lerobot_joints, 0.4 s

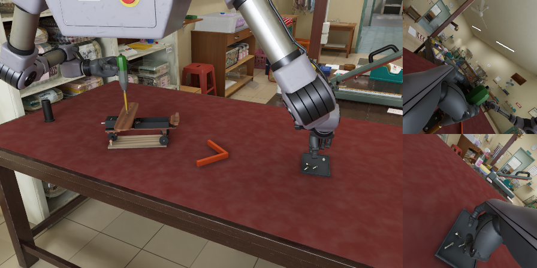R joints -21 35 87 33 -30 5, 344 -503 805, 0 -1 -100, 100 -7 0, 6, tips 15 32 108, 22 61 110, 5 44 74, -11 40 66, -27 38 59. L joints 6 33 87 124 -85 0, 402 215 1076, -50 -86 -2, -86 50 -6, 27, tips 15 -25 124, 22 -67 125, 5 -67 125, -12 -66 122, -31 -62 109. Torso joints 593. Base. Camera -766 -344 1391, 88 19 -43, 21 -98 -1
{"right_j1.pos": -21.3, "right_j2.pos": 35.2, "right_j3.pos": 87.4, "right_j4.pos": 32.6, "right_j5.pos": -29.8, "right_j6.pos": 4.5, "right_grip.pos": 6, "right_thumb_x.pos": 15.0, "right_thumb_y.pos": 31.7, "right_thumb_z.pos": 108.3, "right_index_x.pos": 22.1, "right_index_y.pos": 60.8, "right_index_z.pos": 109.7, "right_middle_x.pos": 5.0, "right_middle_y.pos": 43.7, "right_middle_z.pos": 74.1, "right_ring_x.pos": -11.3, "right_ring_y.pos": 40.3, "right_ring_z.pos": 65.8, "right_little_x.pos": -27.1, "right_little_y.pos": 37.8, "right_little_z.pos": 59.3, "left_j1.pos": 5.6, "left_j2.pos": 33.1, "left_j3.pos": 86.9, "left_j4.pos": 123.9, "left_j5.pos": -84.9, "left_j6.pos": -0.4, "left_grip.pos": 28, "left_thumb_x.pos": 15.4, "left_thumb_y.pos": -24.6, "left_thumb_z.pos": 124.2, "left_index_x.pos": 22.2, "left_index_y.pos": -67.0, "left_index_z.pos": 125.4, "left_middle_x.pos": 5.0, "left_middle_y.pos": -66.6, "left_middle_z.pos": 125.1, "left_ring_x.pos": -12.5, "left_ring_y.pos": -66.2, "left_ring_z.pos": 121.8, "left_little_x.pos": -31.2, "left_little_y.pos": -62.0, "left_little_z.pos": 109.2, "t1.pos": 592.5, "forward.pos": 0.0, "left.pos": 0.0, "turn_left.pos": 0.0}

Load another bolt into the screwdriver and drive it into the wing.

{"right_j1.pos": -21.2, "right_j2.pos": 35.1, "right_j3.pos": 87.4, "right_j4.pos": 32.5, "right_j5.pos": -29.8, "right_j6.pos": 4.5, "right_grip.pos": 6, "right_thumb_x.pos": 15.0, "right_thumb_y.pos": 31.2, "right_thumb_z.pos": 108.3, "right_index_x.pos": 22.4, "right_index_y.pos": 61.0, "right_index_z.pos": 109.7, "right_middle_x.pos": 5.0, "right_middle_y.pos": 43.7, "right_middle_z.pos": 73.5, "right_ring_x.pos": -11.4, "right_ring_y.pos": 40.4, "right_ring_z.pos": 65.6, "right_little_x.pos": -27.1, "right_little_y.pos": 37.9, "right_little_z.pos": 59.5, "left_j1.pos": 5.7, "left_j2.pos": 32.8, "left_j3.pos": 86.0, "left_j4.pos": 123.7, "left_j5.pos": -85.4, "left_j6.pos": -1.0, "left_grip.pos": 13, "left_thumb_x.pos": 19.4, "left_thumb_y.pos": -58.3, "left_thumb_z.pos": 111.2, "left_index_x.pos": 21.2, "left_index_y.pos": -47.7, "left_index_z.pos": 118.6, "left_middle_x.pos": 5.0, "left_middle_y.pos": -57.3, "left_middle_z.pos": 121.8, "left_ring_x.pos": -14.5, "left_ring_y.pos": -62.2, "left_ring_z.pos": 120.8, "left_little_x.pos": -31.4, "left_little_y.pos": -61.9, "left_little_z.pos": 109.2, "t1.pos": 592.6, "forward.pos": 0.0, "left.pos": 0.0, "turn_left.pos": 0.0}
